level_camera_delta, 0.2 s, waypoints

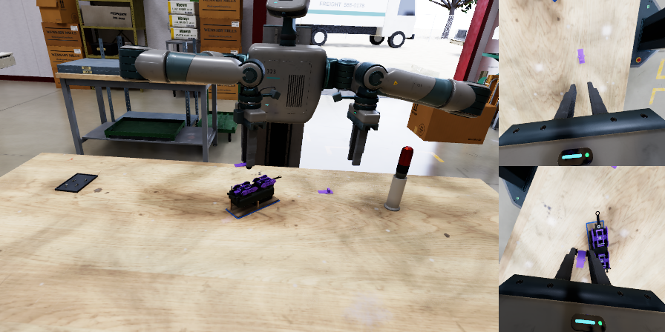R 10 400 869, 0 100 -1, 37 -1 -93, 32. L 347 400 900, 0 100 0, -5 0 100, 29. Base. Camera 527, 2 44 90, 100 -4 0

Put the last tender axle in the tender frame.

R565510480504465499496 B500500500
